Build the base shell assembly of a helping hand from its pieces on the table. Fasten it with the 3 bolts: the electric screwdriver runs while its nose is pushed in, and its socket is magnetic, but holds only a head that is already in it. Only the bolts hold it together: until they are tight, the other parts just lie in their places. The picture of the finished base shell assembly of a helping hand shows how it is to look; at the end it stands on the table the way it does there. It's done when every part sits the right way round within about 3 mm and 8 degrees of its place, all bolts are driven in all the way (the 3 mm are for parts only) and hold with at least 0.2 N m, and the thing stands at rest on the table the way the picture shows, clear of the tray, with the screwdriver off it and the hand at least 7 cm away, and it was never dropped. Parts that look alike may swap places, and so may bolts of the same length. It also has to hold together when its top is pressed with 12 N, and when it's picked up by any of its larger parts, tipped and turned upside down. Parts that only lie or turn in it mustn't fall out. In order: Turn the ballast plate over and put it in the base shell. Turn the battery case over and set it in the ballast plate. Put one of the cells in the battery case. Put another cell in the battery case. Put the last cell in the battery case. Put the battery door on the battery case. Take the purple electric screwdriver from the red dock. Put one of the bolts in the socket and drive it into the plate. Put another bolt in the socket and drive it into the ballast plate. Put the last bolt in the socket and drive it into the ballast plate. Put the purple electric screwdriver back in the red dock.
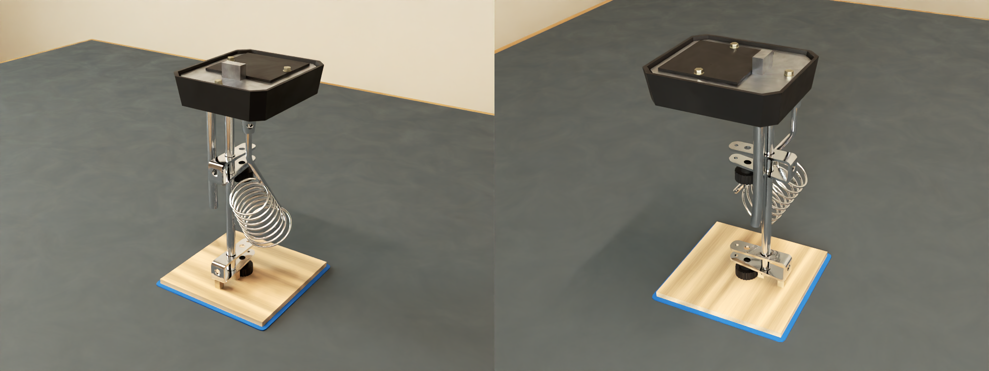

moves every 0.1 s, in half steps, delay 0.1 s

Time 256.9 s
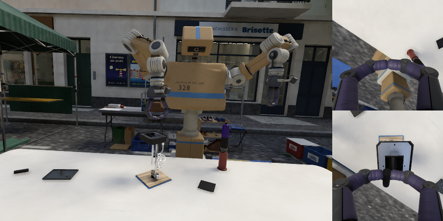C508 R493537428507600493418502443009t500486630i500511630e456445473 L626518447499600499421498439000t500507629i500494629e660438491

hold
hold
hold
hold
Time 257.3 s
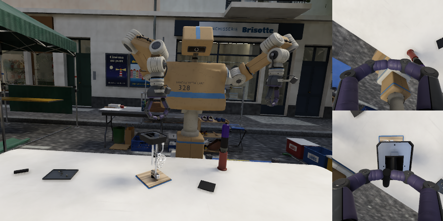C508 R493537428507600493418502443009t500486630i500511630e456445473 L626518447499600499421498439000t500507629i500494629e660438491

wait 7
R499504502500498500500
R499510502500496500500
R496512501498496500500
R496514501498496500500
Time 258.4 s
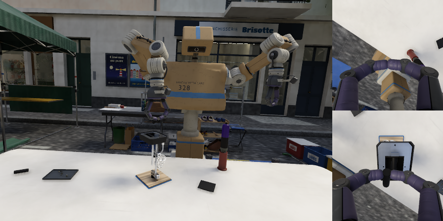C508 R493538428507600494419502442009t500486630i500511630e456446473 L626518447499600499421498439000t500507629i500494629e660438491

R497514503500494500500
R499512502
R499506502498498500500
hold
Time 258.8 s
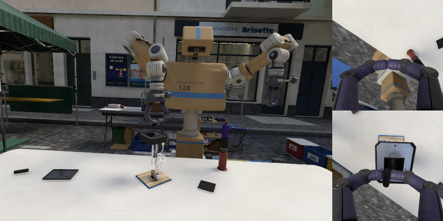C508 R493542428507600494421501439009t500486630i500511630e456448472 L626518447499600499421498439000t500507629i500494629e660438491

R499498502
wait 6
Ri500493496
hold
hold
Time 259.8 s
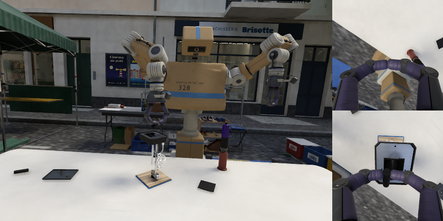C508 R493542428506600493421501439009t500486630i500511630e456448472 L626518447499600499421498439000t500507629i500494629e660438491

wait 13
R499498502
R498504500502500500500
R500512500
R500520498
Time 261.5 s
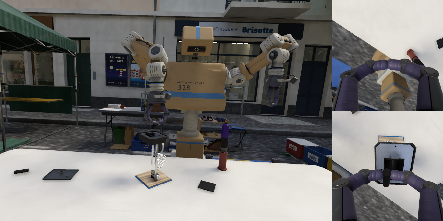C508 R493543428506600493421501439009t500486630i500511630e456448472 L626518447499600499421498439000t500507629i500494629e660438491

R500526498502498501500
R500528500
R498528500500500502500i500494497
R497524503
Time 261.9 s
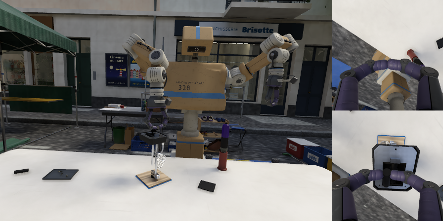C508 R493549427506600495421502438009t500486630i500511630e459453469 L626518447499600499421498439000t500507629i500494629e660438491

R497516505
R497508505
R497504505
R496500507
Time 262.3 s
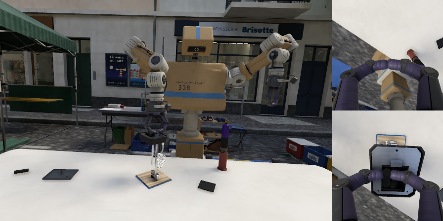C508 R493553427505600495421501439009t500486630i500511630e459455468 L626518447499600499421498439000t500507629i500494629e660438491

R496498507t500503498i500495497
Rt500501499i500498499
R499498502t500499500i500501500
Rt500497500i500503500
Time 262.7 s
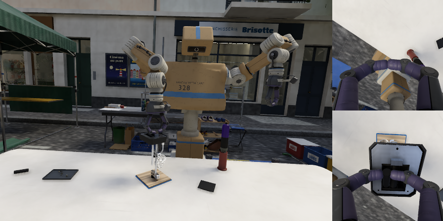C508 R492553428505600495421501439009t500485630i500511630e458455468 L626518447499600499421498439000t500507629i500494629e660438491

Rt500496500i500504500
hold
Rt500499500i500503500
hold
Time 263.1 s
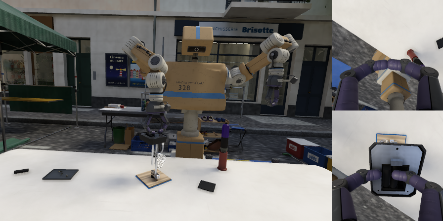C508 R492553428505600495421501439017t500481630i500515630e458455468 L626518447499600499421498439000t500507629i500494629e660438491

Ri500502500
R502492500500500498500
R507486496497500495500t500506500i500495500
R505486497i500495500
Ri500495500
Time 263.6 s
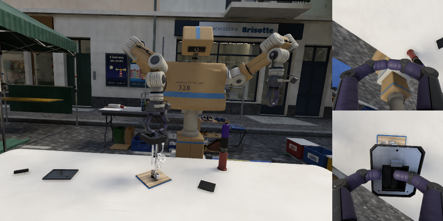C508 R493552427507600494421502439017t500483630i500516630e457454469 L626518447499600499421498439000t500507629i500494629e660438491

Rt500499500i500499500
Rt500500499i500497498
Rt500503498i500494497
Ri500493497
Rt500504499
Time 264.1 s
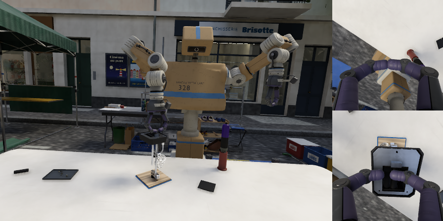C508 R493551426507600494421502439006t500487629i500510629e457454469 L626518447499600499421498439000t500507629i500494629e660438491

Ri500496499
Rt500499502i500505503
hold
hold
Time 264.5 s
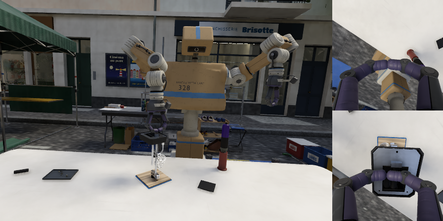C508 R493551427507600494421502439003t500489629i500509630e457454469 L626518447499600499421498439000t500507629i500494629e660438491

hold
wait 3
R497502505498502500500
R497504505
R497504505
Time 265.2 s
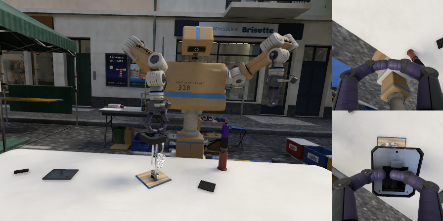C508 R493552427507600493421502439005t500489630i500511630e457454469 L626518447499600499421498439000t500507629i500494629e660438491

R497502505
R496502507
R496502507
R496502507
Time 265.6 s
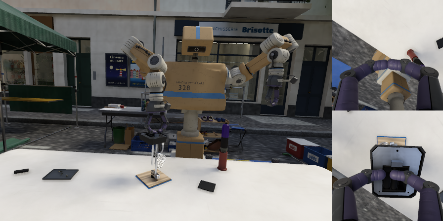C508 R493553427507599493421501439006t500489630i500511631e456454469 L626518447499600499421498439000t500507629i500494629e660438491

R495500505t500505500i500495500
R495500505
Rt500505500i500495500
R497500505t500499500i500499499
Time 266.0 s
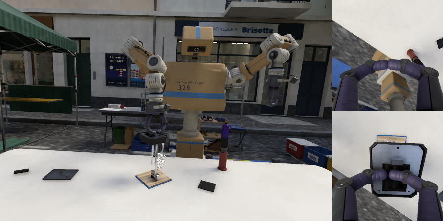C508 R492553428507599493421501439000t500492630i500508631e455455469 L626518447499600499421498439000t500507629i500494629e660438491

Rt500502499i500496498
Rt500504497i500493495
Ri500493496
hold
hold
Ri500494497
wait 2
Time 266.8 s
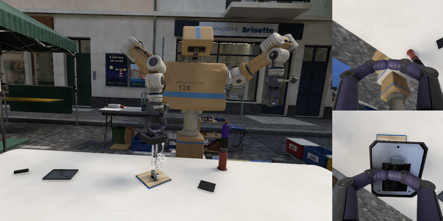C508 R492554428507599493421501439000t500494629i500506630e455455469 L626518447499600499421498439000t500507629i500494629e660438491

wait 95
R499492504
R497480505
R495470503498506500500t500502499i500496498
R490466502500514502500t500494501i500504500
R484466500500526502500t500487502i500513501
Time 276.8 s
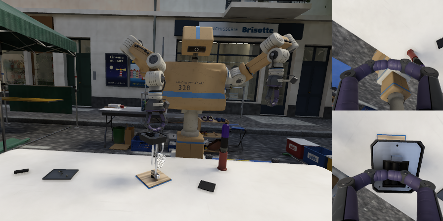C508 R492550429507599492420501440000t500494629i500506630e454453470 L626518447499600499421498439000t500507629i500494629e660438491

R475472500500540500500t500485502i500516501
R467484500500550500500t500489501e480510503
R463492499500556500500
R461498500500562500500t500498499
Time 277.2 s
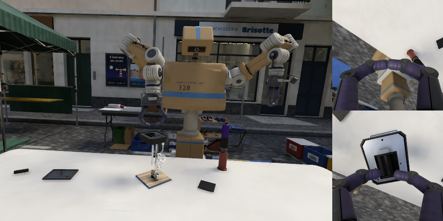C508 R486545428504600491404501471026t500478631i500521631e450452472 L626518447499600499421498439000t500507629i500494629e660438491

R461498500500562500500
R461498500498564500500t500500499
R461496500498562500500
R461496500498564500500
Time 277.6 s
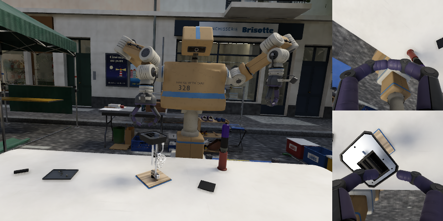C508 R478545427500599490401501512028t500477630i500522631e446454473 L626518447499600499421498439000t500507629i500494629e660438491

R461498500496562501500
R461498500496562499500
R460498498494562500500e489504505
R460498498494562500500
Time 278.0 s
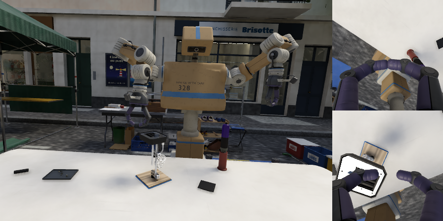C508 R470545426495599489417502556028t500477630i500522631e442456474 L626518447499600499421498439000t500507629i500494629e660438491

R463500499494562500500
R465506501493562498500
R469512502491562498500
R473520501491562498500
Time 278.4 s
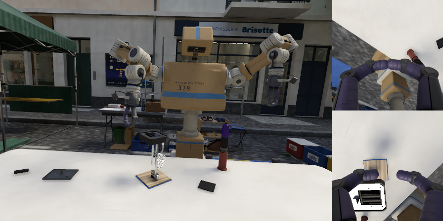C508 R461546425491599488453506588028t500477630i500522631e439457475 L626518447499600499421498439000t500507629i500494629e660438491

R476526502491562498500
R478528502491562498500
R478528502489562499500
R477530500489560499500
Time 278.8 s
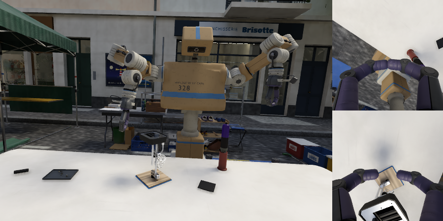C508 R455551425486598487499513599028t500477630i500522631e437463475 L626518447499600499421498439000t500507629i500494629e660438491

R477530500487562497500e499522496
R478530502487562497500
R478528502487560497500
R478530502484562496500
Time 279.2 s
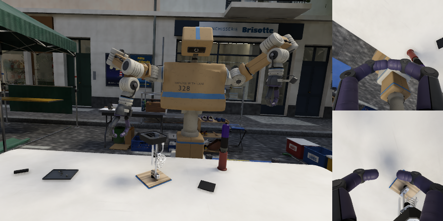C508 R450558424482597486544521588028t500477630i500522631e435468475 L626518447499600499421498439000t500507629i500494629e660438491

R480528501484562496500
R478528502484560496500
R478530502484560496500
R478530502484560496500
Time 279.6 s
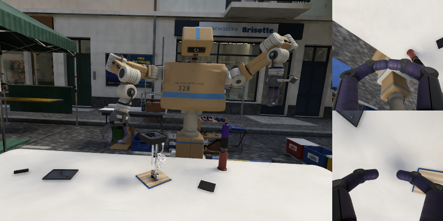C508 R445565424478596485579527556028t500477630i500522631e434474475 L626518447499600499421498439000t500507629i500494629e660438491

R478530502483560496500
R477530500480560495500
R479528499480560495500
R478528502480560495500e504524499
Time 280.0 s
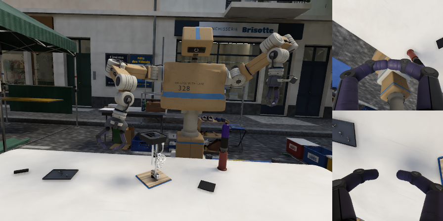C508 R439574424474595484596527505028t500477630i500522631e432482476 L626518447499600499421498439000t500507629i500494629e660438491

R478530502480558495500
R479530499480560495500
R480532501480560495500
R480528501478558493500
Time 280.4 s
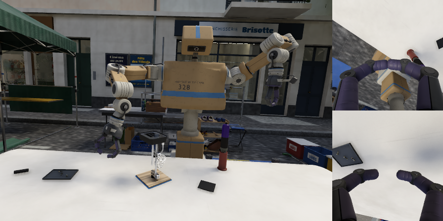C508 R434580423471594484591522464028t500477630i500522631e433486476 L626518447499600499421499439000t500507629i500494629e660437490

R478528502476558494500
R478528502478556495500
R480526501480550495500
R486520502483540496500
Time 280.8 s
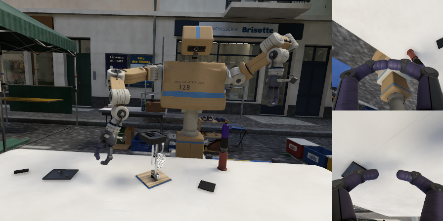C508 R430587423467593482566509426028t500477630i500522631e433493477 L626518447499600499421498439000t500507629i500494629e660437490

R490512502487528497500
R495504503493516498500
hold
R500498502
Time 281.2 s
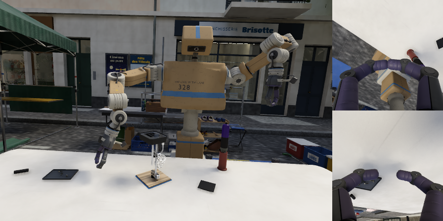C508 R427591423465592482547500412028t500477630i500522631e433497478 L626518447499600499421498439000t500507629i500494629e660437490

hold
hold
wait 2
B500497500
B500490500
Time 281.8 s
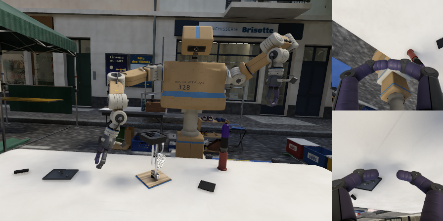C508 R427591423465592481548500412028t500477630i500522631e433497478 L626518447499600499421498439000t500507629i500494629e660437490

B500479500
B500468500
B501458500
B501449500
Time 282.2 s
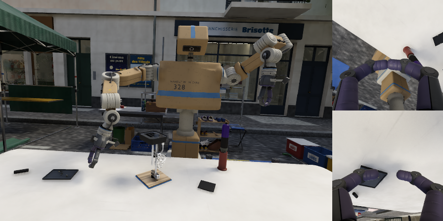C508 R414590424465592481547500412028t500477630i500522631e419497479 L613518448499600499421498439000t500507629i500494629e646437490

B501443500
B501439500
B501435500
B500433500
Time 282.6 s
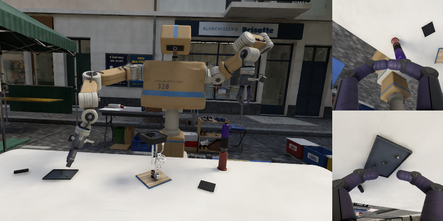C508 R391590424465592481548500412028t500477630i500522631e400497479 L590519448499600499421498439000t500507629i500494629e627437491

B500436500
B501438500
B501444499
B500452499
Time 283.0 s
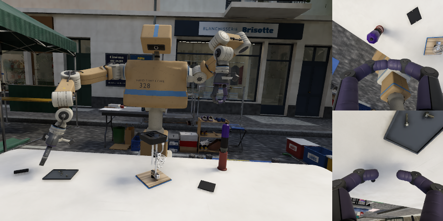C508 R362591425466592481548500412028t500477630i500522631e371497480 L561518449499600499421499439000t500507629i500494629e599437492

B500460500
B500471500
B500482500
B500492500
